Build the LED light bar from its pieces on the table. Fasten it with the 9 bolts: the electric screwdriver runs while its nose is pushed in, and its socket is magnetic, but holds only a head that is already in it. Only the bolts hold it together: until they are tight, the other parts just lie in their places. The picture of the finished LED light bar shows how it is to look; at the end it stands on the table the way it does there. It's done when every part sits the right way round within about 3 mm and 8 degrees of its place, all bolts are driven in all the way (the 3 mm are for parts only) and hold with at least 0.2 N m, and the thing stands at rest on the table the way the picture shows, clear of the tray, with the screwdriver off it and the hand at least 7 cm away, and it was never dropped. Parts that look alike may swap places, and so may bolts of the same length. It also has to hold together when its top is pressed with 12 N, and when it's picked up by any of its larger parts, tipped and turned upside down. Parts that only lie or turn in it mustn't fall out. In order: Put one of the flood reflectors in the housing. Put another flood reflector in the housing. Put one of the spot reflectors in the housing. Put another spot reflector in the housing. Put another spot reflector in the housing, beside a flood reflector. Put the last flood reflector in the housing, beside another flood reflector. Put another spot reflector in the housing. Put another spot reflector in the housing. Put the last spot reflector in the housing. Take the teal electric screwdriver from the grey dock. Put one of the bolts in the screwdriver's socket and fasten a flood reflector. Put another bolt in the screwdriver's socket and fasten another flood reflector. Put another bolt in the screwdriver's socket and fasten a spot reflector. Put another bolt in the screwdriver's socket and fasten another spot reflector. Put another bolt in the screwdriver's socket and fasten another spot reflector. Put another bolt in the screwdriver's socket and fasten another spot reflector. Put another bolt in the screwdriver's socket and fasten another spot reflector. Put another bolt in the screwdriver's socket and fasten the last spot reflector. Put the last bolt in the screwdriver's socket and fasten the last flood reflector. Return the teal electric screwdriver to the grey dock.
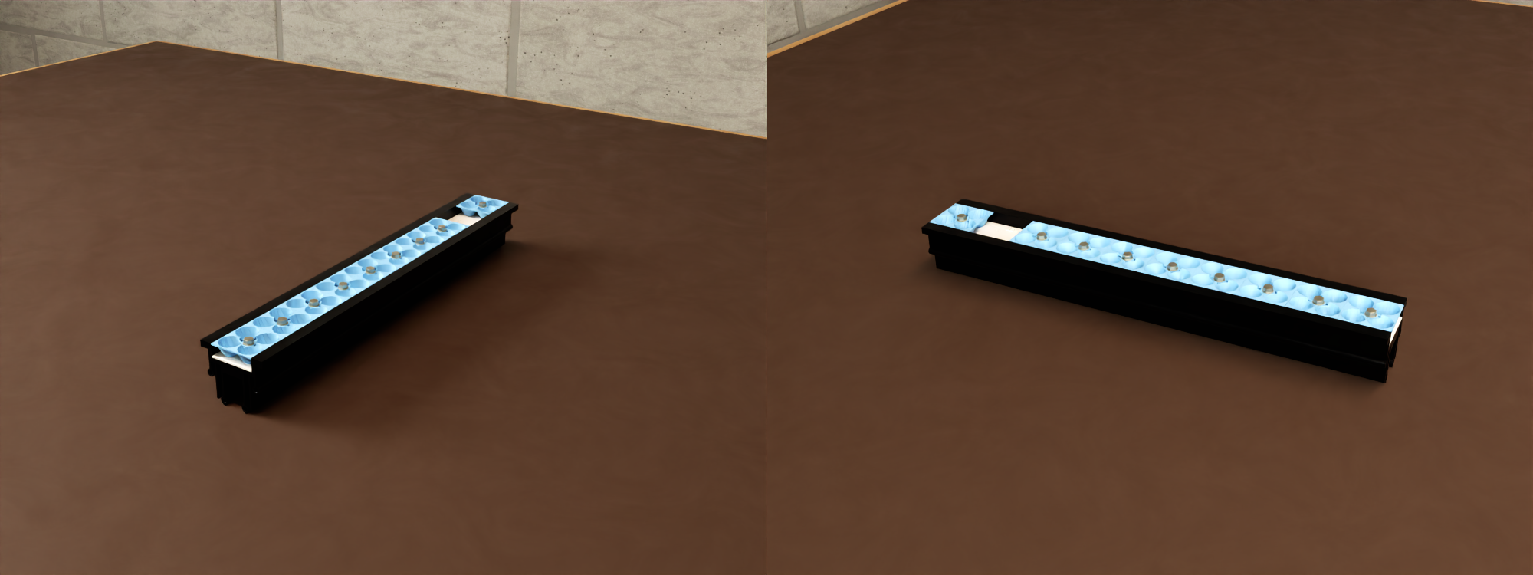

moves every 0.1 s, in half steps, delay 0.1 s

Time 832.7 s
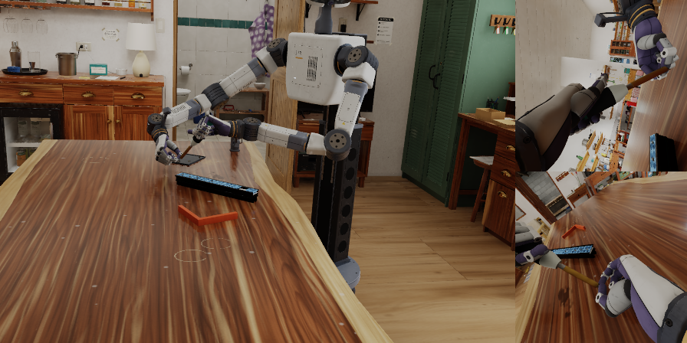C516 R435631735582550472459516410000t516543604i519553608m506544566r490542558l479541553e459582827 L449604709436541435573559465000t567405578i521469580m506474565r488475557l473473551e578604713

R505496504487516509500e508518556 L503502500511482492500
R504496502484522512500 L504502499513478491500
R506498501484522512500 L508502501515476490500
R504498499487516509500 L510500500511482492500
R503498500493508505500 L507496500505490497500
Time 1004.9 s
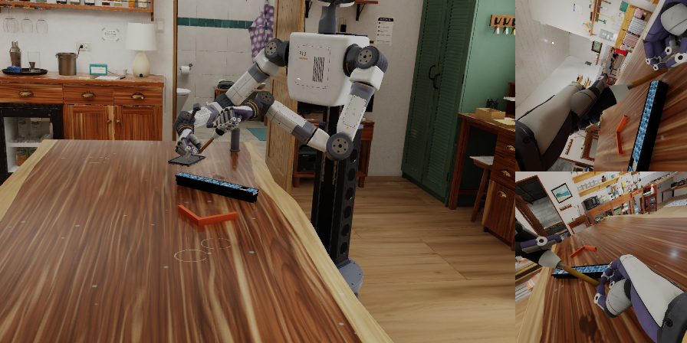C516 R454621720569552450446492416000t518540606i519553607m507545563r490543556l478542551e469595838 L477597697481568429586547523000t566404578i521468580m506474564r488475555l473472549e582608721

R499500498511488495500 L495488496478528513500
R498500501508490494500 L498486497481524511500
R498500501505494497500 L502488496
L503490498
Rt499505497
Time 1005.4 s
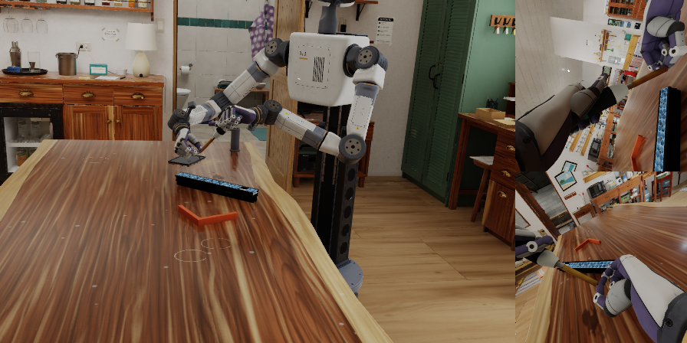C516 R455621720576552460453500411000t520540607i519553607m507545563r490543556l478542551e466592834 L475594696462553425583556497000t566404578i521468580m506474564r489475555l473472549e591607713

hold
L502498499
hold
hold
hold
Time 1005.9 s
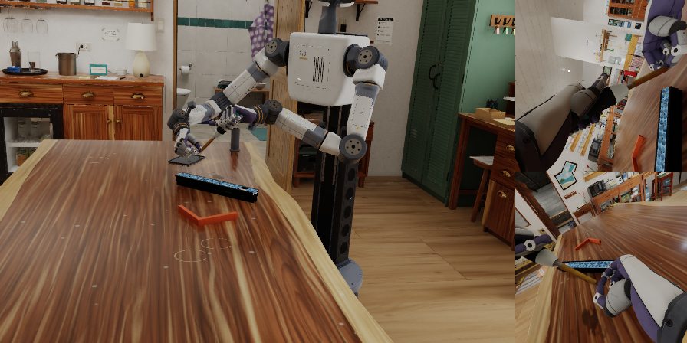C516 R455621720576552461454500411000t519540606i519553607m507545563r490543556l478542551e466592834 L476593696461553425583556497000t566404578i521468580m506474564r489475555l473472549e591607713

L501498502500502500500
hold
hold
hold
hold
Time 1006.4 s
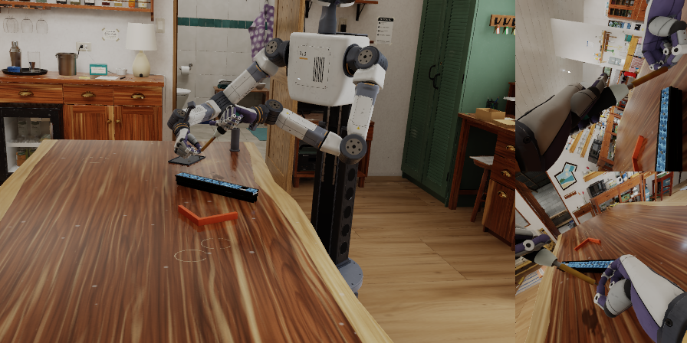C516 R454621720576552461454500411000t518540606i519553607m507545563r490543556l478542551e466592834 L476593696461553425583556496000t566404578i521468580m506474564r489475555l473472549e592607712

hold
hold
hold
hold
hold
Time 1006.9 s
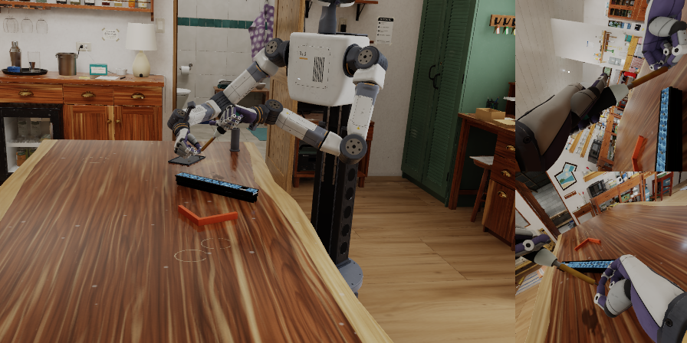C516 R454621720576552460454500411000t518540606i519553607m507545563r490543556l478542551e466592834 L476593696461553425583556496000t566404578i521468580m506474564r489475555l473472549e592607712

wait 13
Rt501505497
hold
hold
hold
hold
hold
hold
hold
hold
hold
hold
hold
Rt501504498i501496498
Rt500501499i500499499
Rt500499500i500501500
Rt500496500i499504500
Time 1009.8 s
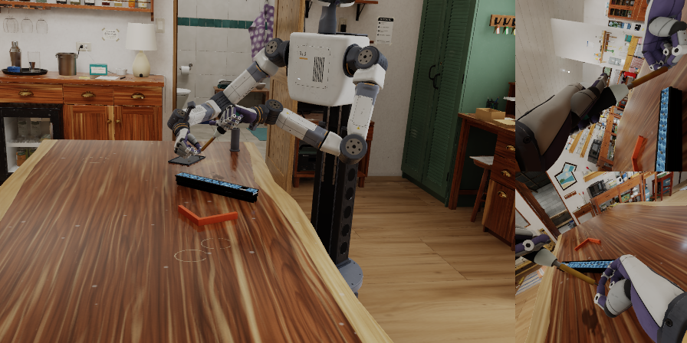C516 R454621720576552460454500411000t518540606i519553607m507545563r490543556l478542551e466592834 L476593696461553425583556496000t566404578i521468580m506474564r489475555l473472549e592607712

Rt500494500i499506500m500500501
Rt499482500i498516500m500499505r500497503l500499501 L500498500
Rt499485500i498516500m500498507r500498506l501498505
Rt499489500m500499507r500499505l501499504
Rt499495500m499500506r500500503l501499506
